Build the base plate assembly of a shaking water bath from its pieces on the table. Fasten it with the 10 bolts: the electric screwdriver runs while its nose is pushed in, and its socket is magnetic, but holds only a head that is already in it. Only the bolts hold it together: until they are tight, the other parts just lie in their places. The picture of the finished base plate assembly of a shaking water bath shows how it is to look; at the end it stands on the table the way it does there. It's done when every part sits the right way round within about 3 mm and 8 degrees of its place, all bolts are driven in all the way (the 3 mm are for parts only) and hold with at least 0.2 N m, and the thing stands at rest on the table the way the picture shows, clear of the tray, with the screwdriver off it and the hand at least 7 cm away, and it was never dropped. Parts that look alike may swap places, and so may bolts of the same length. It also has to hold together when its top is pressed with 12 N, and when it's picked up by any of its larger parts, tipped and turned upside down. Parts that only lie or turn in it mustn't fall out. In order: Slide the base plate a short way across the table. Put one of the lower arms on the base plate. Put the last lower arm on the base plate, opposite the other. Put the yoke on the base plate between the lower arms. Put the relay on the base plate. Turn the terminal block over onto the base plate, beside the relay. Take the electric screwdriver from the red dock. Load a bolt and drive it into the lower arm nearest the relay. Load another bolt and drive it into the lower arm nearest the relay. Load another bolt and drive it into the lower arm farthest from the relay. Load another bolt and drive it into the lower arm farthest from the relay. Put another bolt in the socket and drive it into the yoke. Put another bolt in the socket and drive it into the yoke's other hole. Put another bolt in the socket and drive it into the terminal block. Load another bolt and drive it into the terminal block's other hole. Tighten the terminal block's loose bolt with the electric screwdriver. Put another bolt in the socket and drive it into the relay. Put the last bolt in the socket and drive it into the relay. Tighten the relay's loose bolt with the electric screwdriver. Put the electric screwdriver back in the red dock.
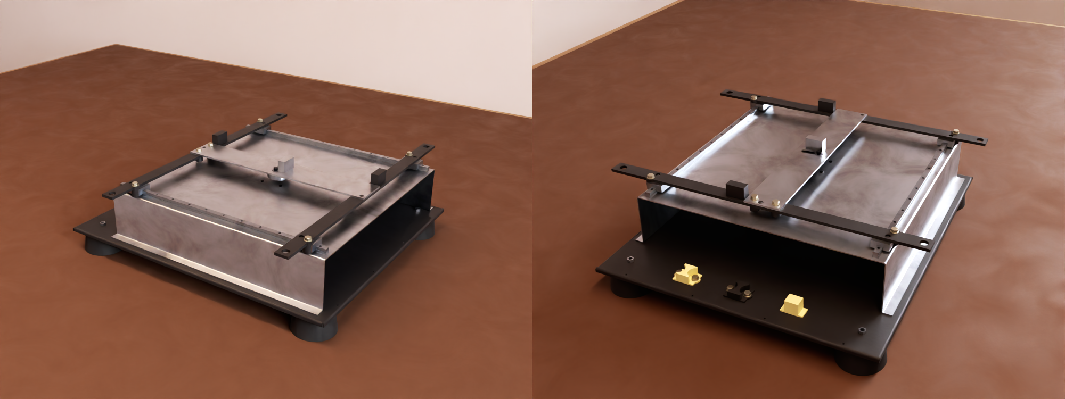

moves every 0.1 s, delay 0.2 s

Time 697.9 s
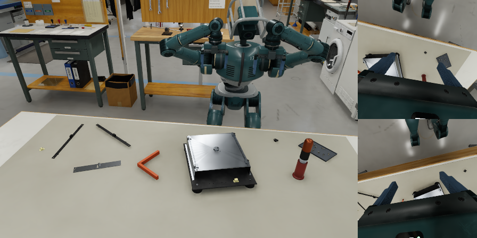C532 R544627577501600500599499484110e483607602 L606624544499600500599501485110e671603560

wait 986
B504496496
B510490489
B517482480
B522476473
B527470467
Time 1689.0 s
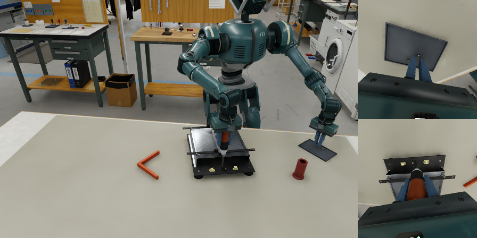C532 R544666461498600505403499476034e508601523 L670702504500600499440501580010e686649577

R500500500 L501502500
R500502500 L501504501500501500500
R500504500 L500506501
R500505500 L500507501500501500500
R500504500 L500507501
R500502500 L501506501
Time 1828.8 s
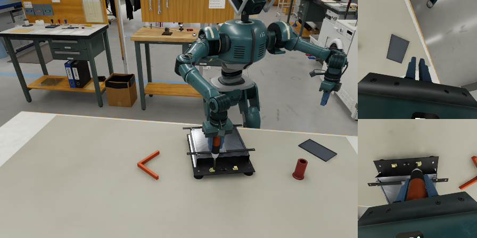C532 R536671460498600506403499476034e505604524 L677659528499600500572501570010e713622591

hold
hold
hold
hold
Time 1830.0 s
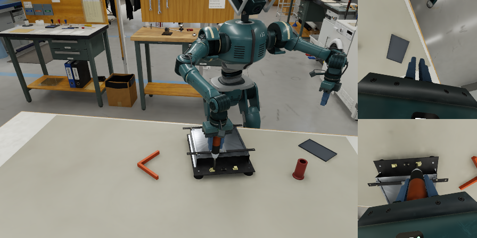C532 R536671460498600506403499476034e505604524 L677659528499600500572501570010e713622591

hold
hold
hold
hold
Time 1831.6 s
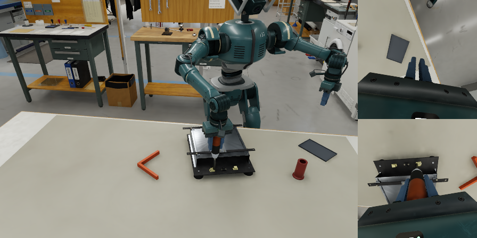C532 R536671460498600506403499476034e505604524 L677659528499600500572501570010e713622591

hold
hold
R501499500
R500498500
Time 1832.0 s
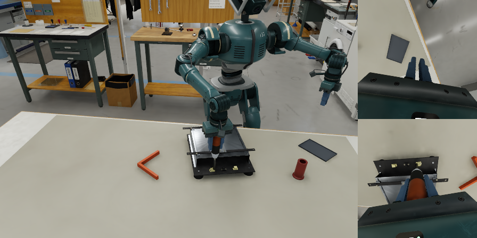C532 R536671460498600506403499476034e505604524 L677659528499600500572501570010e713622591

R500497500
hold
hold
R500500500
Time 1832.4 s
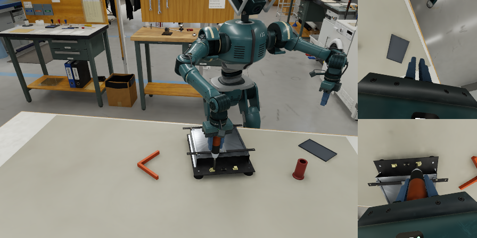C532 R536670460498600506403499476034e505604524 L677659528499600500572501570010e713622591

hold
hold
R501499500
hold
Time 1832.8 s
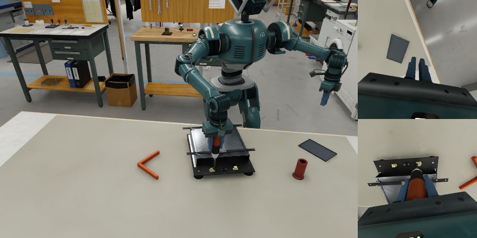C532 R536670460498600506403499476034e505604524 L677659528499600500572501570010e713622591

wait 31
R500498500
R499497500
hold
R500499500
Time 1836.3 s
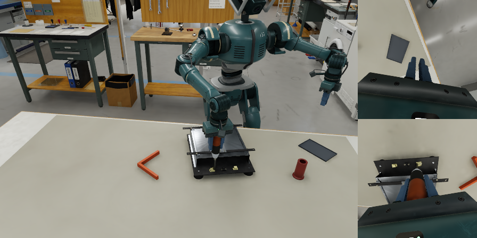C532 R536670459498600506403499476034e506604524 L677659528499600500572501570010e713622591

R501500500
R501501500
hold
hold
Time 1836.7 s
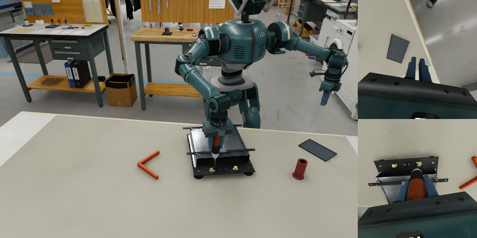C532 R536670459498600506403499476034e506604524 L677659528499600500572501570010e713622591

hold
hold
hold
hold
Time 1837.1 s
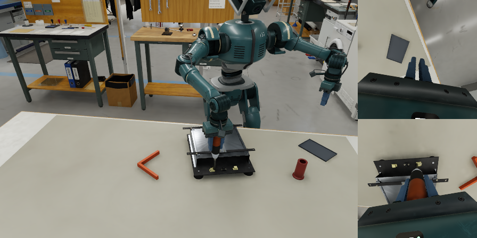C532 R536671459498600506403499476034e506604524 L677659528499600500572501570010e713622591

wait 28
R500500500
R500502500
R500503500
R500504500
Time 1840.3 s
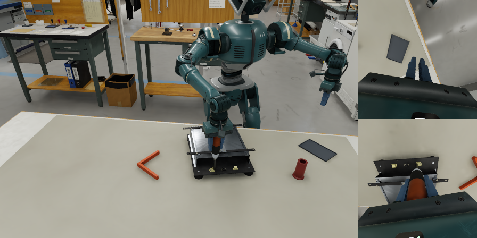C532 R536671459498600506403499476034e506604524 L677659528499600500572501570010e713622591

R500506500
R500506500
R500506500
R500506500
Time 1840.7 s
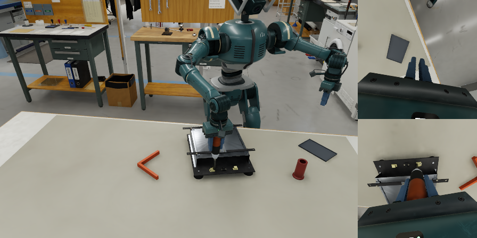C532 R536671459497600506403499476034e506604523 L677659528499600499572501570010e713622591

hold
hold
hold
hold
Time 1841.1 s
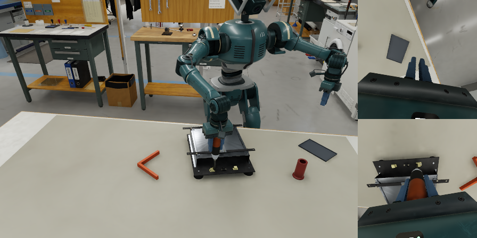C532 R536672459497600506403499476034e506605523 L677659528499600499572501570010e713622591

R500505499
hold
hold
hold
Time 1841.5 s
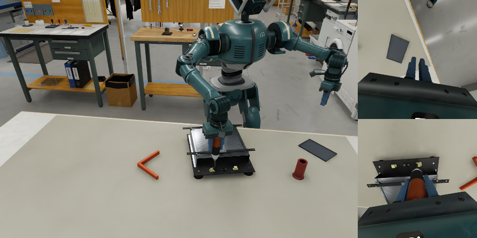C532 R536672459497600506403499476034e506605523 L677659528499600499572501570010e713622591

R501504500
hold
R500504500
hold
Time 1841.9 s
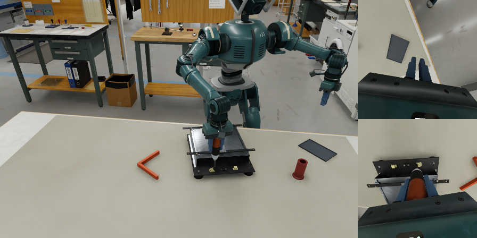C532 R536672459497600506403499476034e506605523 L677659528499600499572501570010e713622591

hold
hold
R500504499
hold
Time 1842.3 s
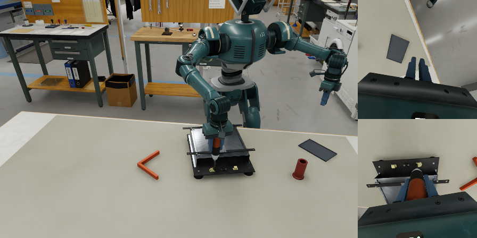C532 R536672459497600506403499475034e506605523 L677659528499600499572501570010e713622591

hold
hold
hold
hold
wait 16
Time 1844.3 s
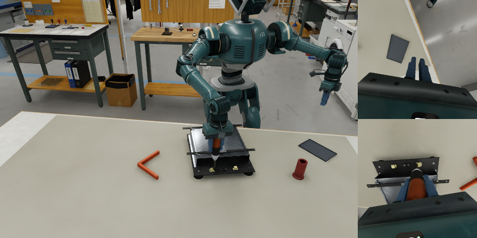C532 R536672459497600506403499476034e507605523 L677659528499600499572501570010e713622591

hold
hold
hold
hold
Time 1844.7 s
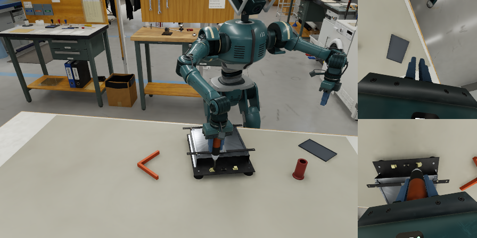C532 R536672459497600506403499476034e507605523 L677659528499600499572501570010e713622591

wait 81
R500503500
R500501499
R500497499
R499493500
R499487501
R500477501
R501468501
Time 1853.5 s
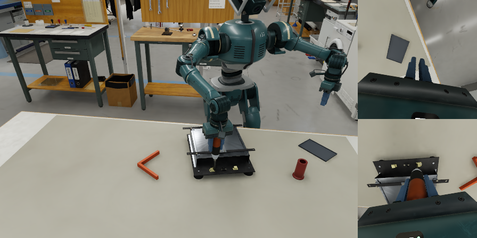C532 R536671459498600506403499476034e505604524 L677659528499600500572501570010e713622591

R502459501
R501452501
R500448500
R500451499
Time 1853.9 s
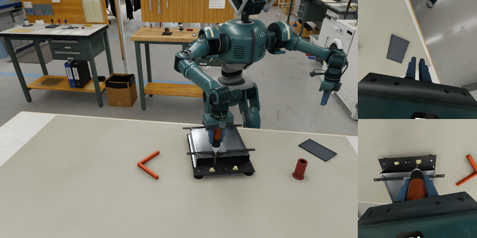C532 R536657460498600506403499476034e504597524 L677659528499600500572501570010e713622591

R501459499
R501470500
R500481500
R500490500
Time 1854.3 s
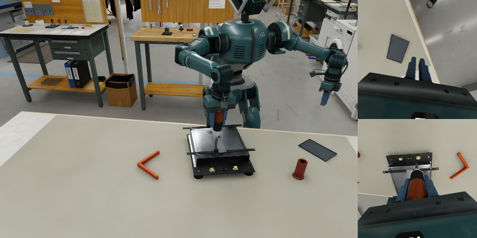C532 R536638459498600506403499476034e506590524 L677659528499600500572501570010e713622591

R500496500
hold
hold
hold
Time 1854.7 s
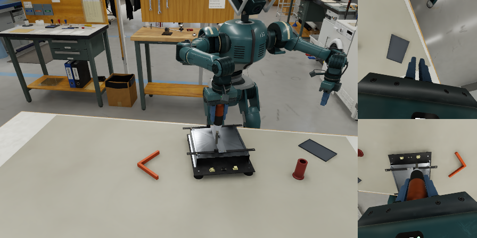C532 R536635459498600506403499476034e507589524 L677659528499600500572501570010e713622591

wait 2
B501501504
B503505516
B506510533
B509514549
B511518561
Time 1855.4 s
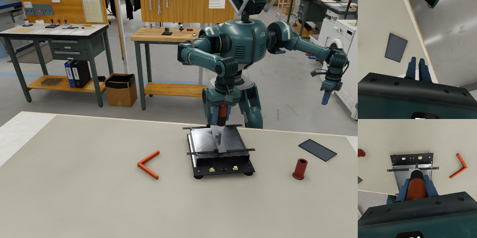C532 R545635457498600506404500472034e513589520 L682658531499600500569501573010e717622596

B512520568
B512521570
B511520567
B510518559
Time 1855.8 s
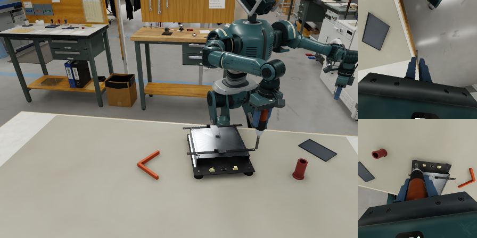C532 R586635449496600506411499454034e542589506 L707659548499600499554501584010e728622618

B508514546
B505509530
B502503514
hold
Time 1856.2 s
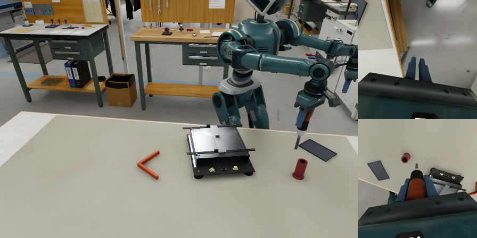C532 R615635449495600505418499443034e562589500 L722659563499600499542501591010e733622634

hold
hold
hold
hold
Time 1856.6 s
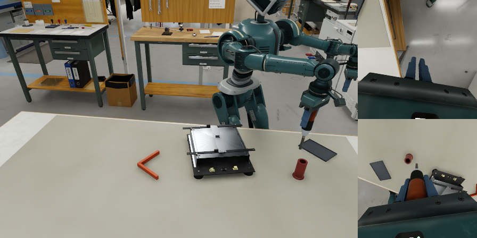C532 R617635449496600505418499442034e566589499 L723659564499600499541501591010e734622637

hold
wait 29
R501498501
R503497503
R508501507
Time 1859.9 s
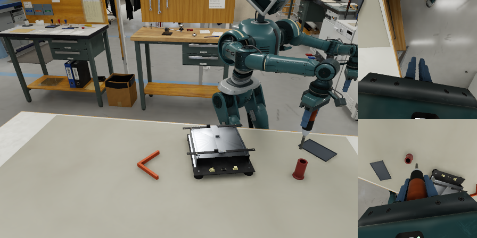C532 R618635449496600505419499442034e566589499 L723659565499600499541501591010e734622637

R514507510
R518517511500501500500
R519525511
R516528509500501500500
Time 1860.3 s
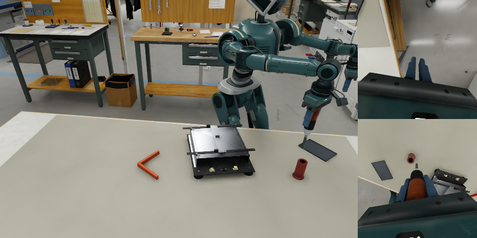C532 R623638452496600505418499442034e567590498 L723659565499600499541501591010e734622637

R511526506
R506519503
R503512502
R501504501
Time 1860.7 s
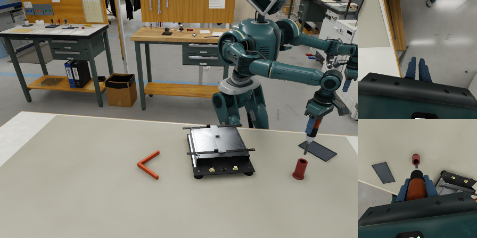C532 R628649455496600505418499443034e570595498 L723659565499600499541501591010e734622637

hold
hold
R500499500
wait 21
R500501500
R500504500
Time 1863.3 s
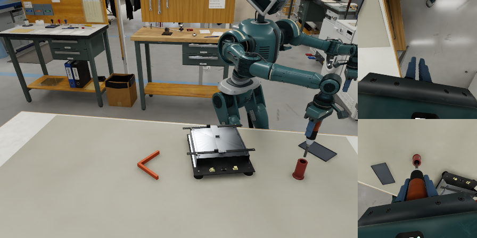C532 R628651455496600505418499443034e570596498 L723659565499600499541501591010e734622637

R499510501
R499515502
R499521502
R500526501
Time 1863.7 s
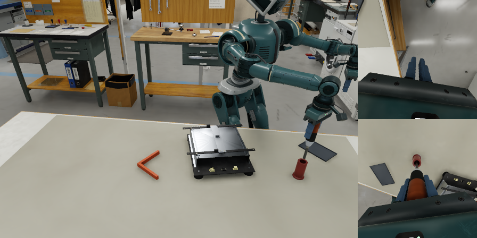C532 R628655456496600505418499443034e569597498 L723659565499600499541501591010e734622637

R500529500
R500528499
R500523499
R500517500
